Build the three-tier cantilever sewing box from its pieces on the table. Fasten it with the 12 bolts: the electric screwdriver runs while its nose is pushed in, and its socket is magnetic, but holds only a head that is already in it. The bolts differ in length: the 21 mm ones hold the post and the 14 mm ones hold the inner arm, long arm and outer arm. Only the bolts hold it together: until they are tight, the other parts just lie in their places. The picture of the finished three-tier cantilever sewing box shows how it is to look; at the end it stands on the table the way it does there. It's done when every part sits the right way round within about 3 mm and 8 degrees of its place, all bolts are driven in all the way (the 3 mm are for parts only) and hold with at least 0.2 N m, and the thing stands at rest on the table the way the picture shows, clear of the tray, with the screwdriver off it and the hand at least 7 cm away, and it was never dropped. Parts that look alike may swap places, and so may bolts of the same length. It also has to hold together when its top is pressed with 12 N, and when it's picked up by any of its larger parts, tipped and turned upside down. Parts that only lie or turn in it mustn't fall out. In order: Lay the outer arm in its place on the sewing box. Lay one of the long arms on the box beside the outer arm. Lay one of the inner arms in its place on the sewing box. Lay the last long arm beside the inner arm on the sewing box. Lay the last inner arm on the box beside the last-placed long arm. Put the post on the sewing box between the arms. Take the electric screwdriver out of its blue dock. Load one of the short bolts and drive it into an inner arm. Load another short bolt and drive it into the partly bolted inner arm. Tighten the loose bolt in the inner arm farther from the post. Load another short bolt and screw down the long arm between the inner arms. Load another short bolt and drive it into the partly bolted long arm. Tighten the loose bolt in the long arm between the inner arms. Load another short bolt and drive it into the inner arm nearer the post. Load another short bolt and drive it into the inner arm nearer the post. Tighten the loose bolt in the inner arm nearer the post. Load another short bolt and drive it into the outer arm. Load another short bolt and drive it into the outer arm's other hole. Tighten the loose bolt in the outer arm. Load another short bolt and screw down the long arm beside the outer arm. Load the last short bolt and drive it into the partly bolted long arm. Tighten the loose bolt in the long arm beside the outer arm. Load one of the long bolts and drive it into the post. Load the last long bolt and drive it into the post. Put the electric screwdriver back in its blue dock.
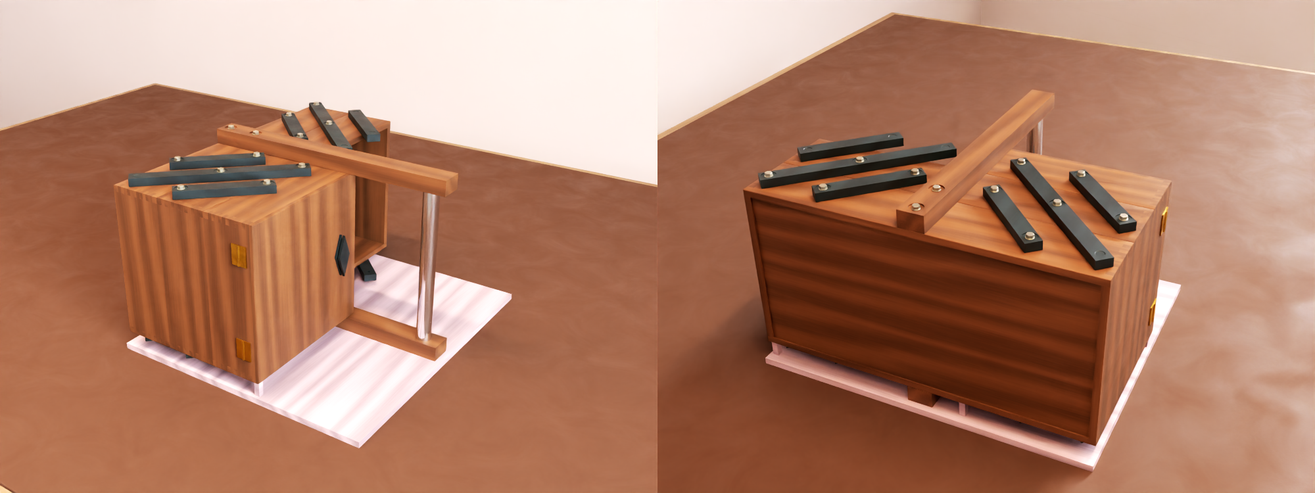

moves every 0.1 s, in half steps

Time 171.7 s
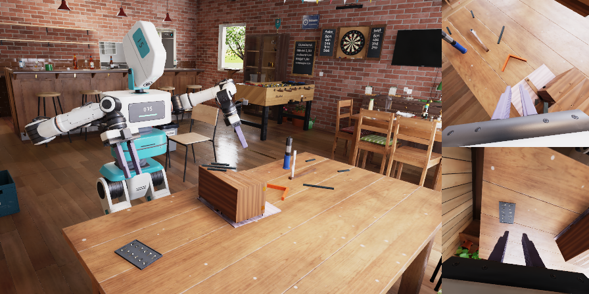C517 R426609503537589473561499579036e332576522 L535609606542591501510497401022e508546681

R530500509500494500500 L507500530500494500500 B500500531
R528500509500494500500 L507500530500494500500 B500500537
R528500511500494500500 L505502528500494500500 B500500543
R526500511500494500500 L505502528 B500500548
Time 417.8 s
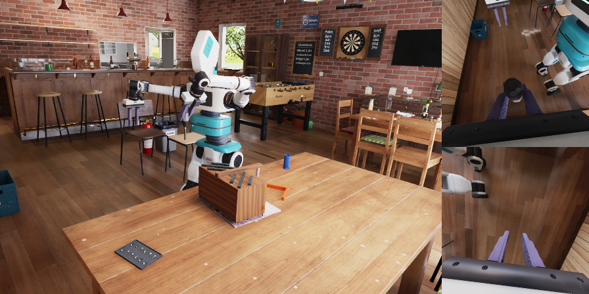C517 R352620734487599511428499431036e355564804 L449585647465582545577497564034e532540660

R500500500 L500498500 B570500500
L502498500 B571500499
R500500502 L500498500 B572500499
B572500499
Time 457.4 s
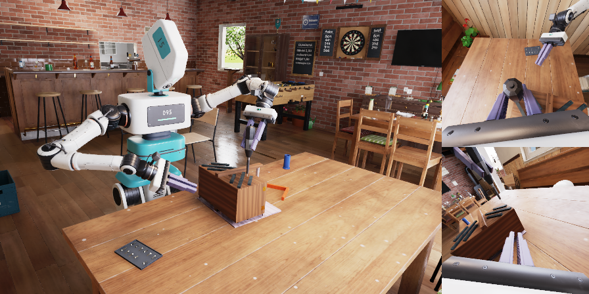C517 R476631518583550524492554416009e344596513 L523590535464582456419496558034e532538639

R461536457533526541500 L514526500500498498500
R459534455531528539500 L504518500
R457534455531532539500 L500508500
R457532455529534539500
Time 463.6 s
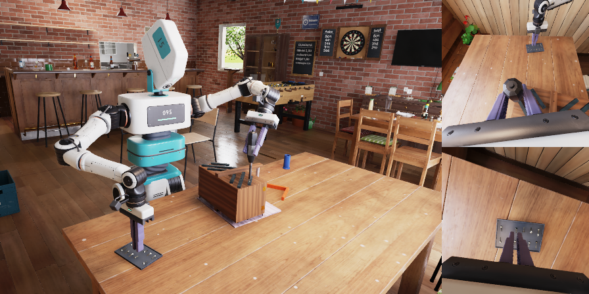C517 R430666473502600503422500563009e364589505 L525595535466583456418497558034e533539639

hold
hold
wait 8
R500504500500498500500 L500500500
R498510502500492500500 L500502500
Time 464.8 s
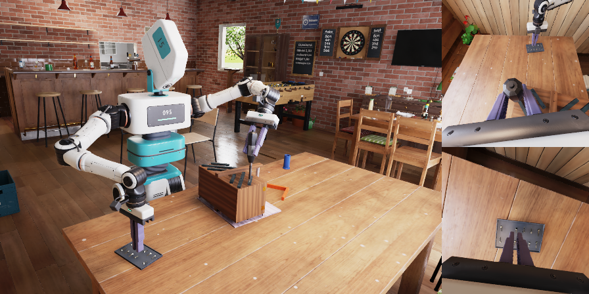C517 R430666473502600503421500562009e364589505 L525595535466583456418497558034e533540639

R498518502500486500500 L500504500
R496526502500482500500 L498506500
R498528502500484498500 L500506500
R498522502 L500504500
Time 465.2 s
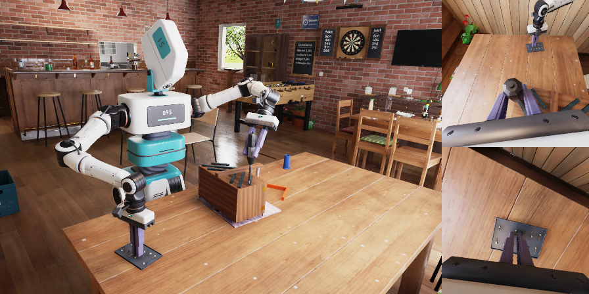C517 R429672474502600503415500553009e364591506 L525596534466583456418497558034e533540639

R500514500500496500500 L500502500
R500510500
R500506500500500500503
R500504500500500500503
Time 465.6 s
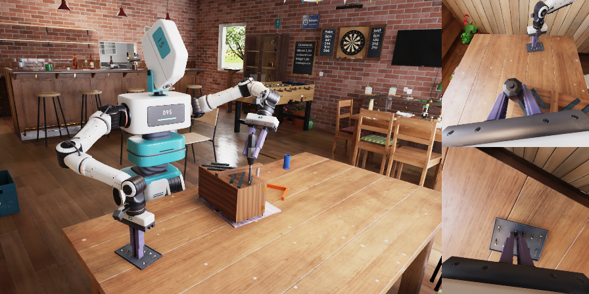C517 R429673474502600503414500552009e364592506 L525597534466583456418497558034e533540639

R500504500500500500503
R500504500500500500503
R498504502500500500495
hold
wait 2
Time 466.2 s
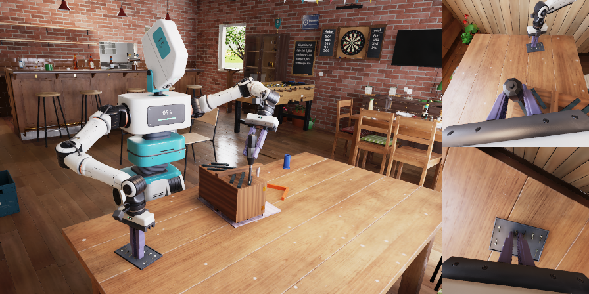C517 R429673474502600503414500552012e364592506 L525597534466583456418497558034e533540639

hold
L500498500
R500504500500500500495
hold
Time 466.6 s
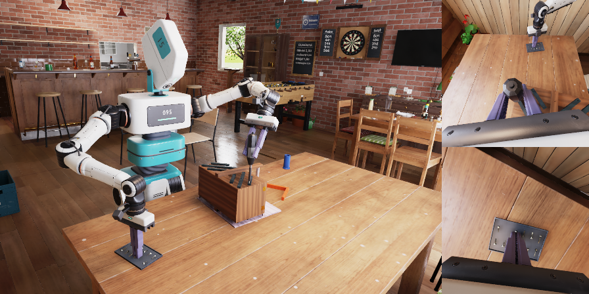C517 R429673474501600503414499552002e364592506 L525597535466583456418497558034e533540639

hold
hold
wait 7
Re500532508 Le520546505
hold
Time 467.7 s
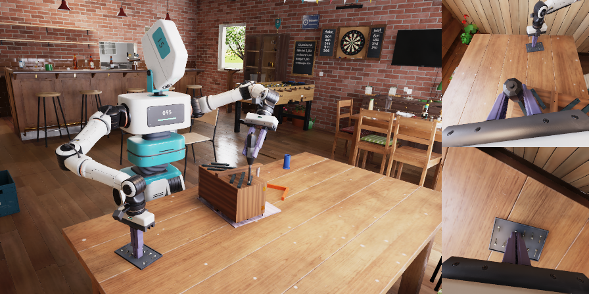C517 R429673474502600503414500552002e364595506 L525597534466583456418497558034e535544639

R500504500
hold
hold
hold
R500502500
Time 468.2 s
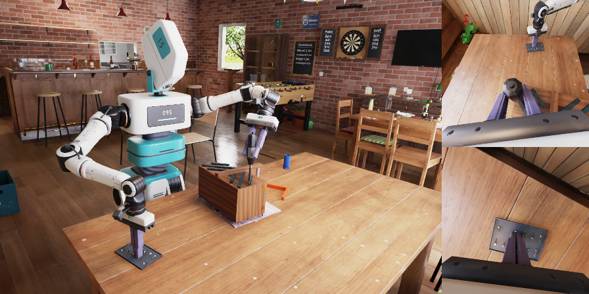C517 R429673474501600503414500551002e364596507 L525597534466583456418497558034e536546640

R500494500 L500500500
R500480502 L500502500
R504462502500498498500 L500504502
R508452508502492494500 L500504502
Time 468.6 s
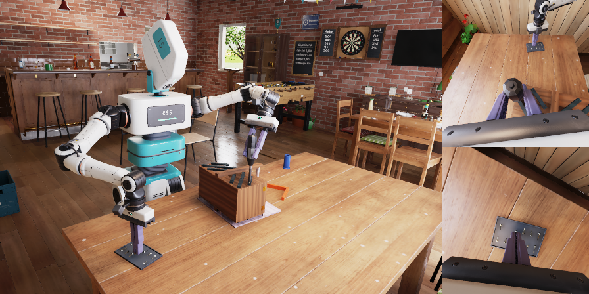C517 R430668474503600503414501550002e363594507 L525598535466583456418497558034e536546640

R518456516502484490500 L500506500
R523466523502476486500 L500506500
R529474527502472482500 L500508500
R531480529503470480500 L500510500
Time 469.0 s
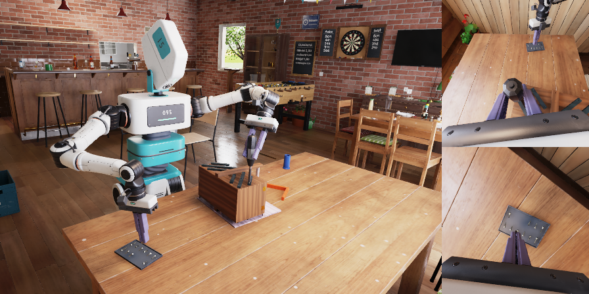C517 R435661479513599506406510534002e360592507 L525598535466583456418497558034e536547640

R529482529500470482500
R531482529501470480500
R531482529501470480500
R531482527499470480500 L500508498
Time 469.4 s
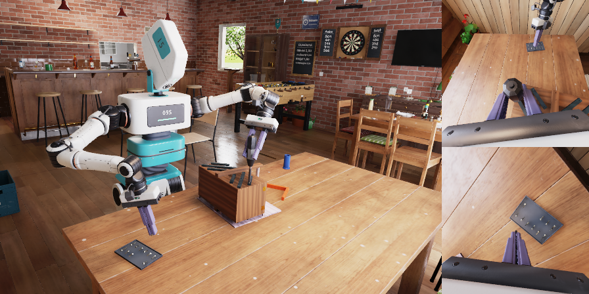C517 R441657485526596510404524512002e356592507 L525599535466583456418497558034e536547640

R531482529497470480500
R529482529497472480500
R529480529497472480500 L500508500
R531480529495472478500
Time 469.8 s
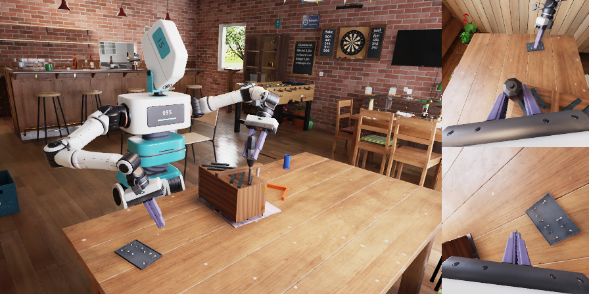C517 R448653491537592514408539490002e353593508 L525599535466583456418497558034e536547640

R531480529493472478500
R529480527493472478500
R529482529491474478500
R531480529491474478500
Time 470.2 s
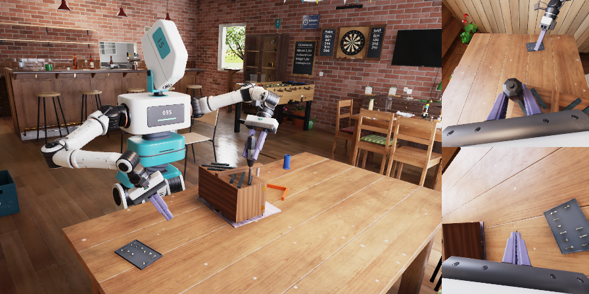C517 R455649497549586517420552469002e350594510 L525599535466583456418497558034e536547640

R531480529491474478500
R529480527489476478500
R529480527487476478500 L500508498
R529478529487476476500
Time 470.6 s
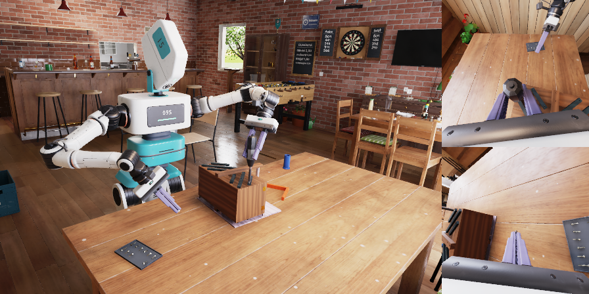C517 R462644503559578520438560450002e349595510 L525599534466583456418497558034e536547640

R529480529487478476500
R529480527487478478500
R529478527485478478500
R529480529485480476500
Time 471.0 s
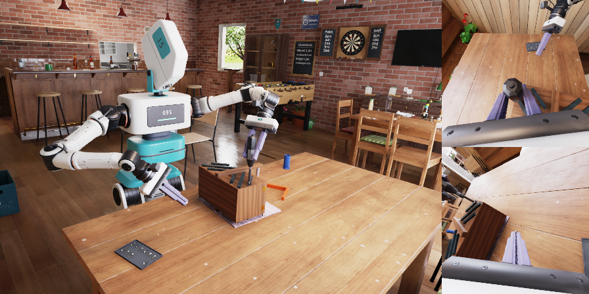C517 R469640509569569522458562434002e348597512 L525599534466583456418497557034e536547640

R527480527485480476500
R527478527483480476500
R529478527483482476500
R529480529483484476500 L500506500
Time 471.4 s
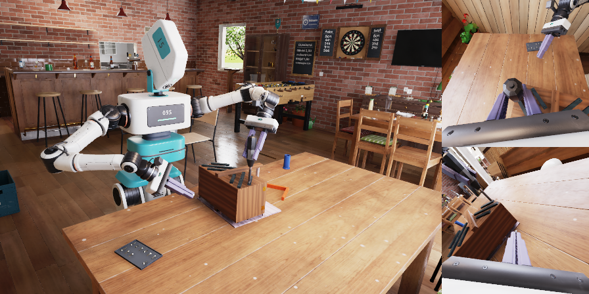C517 R475635515577559524480559421002e347600513 L525599534466583456418497558034e536547640

R527480527481484475500
R527480527481486475500
R527478527481486475500
R527478527481486475500
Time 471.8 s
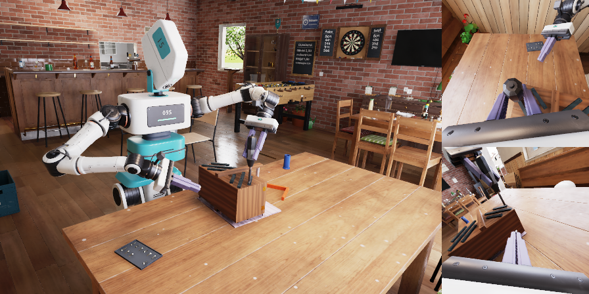C517 R482630520585547525499548412002e348603514 L525599535466583456418497558034e536547640

R525480527481488477500
R523480525481490477500
R520484519484492482500
R514490512490494488500
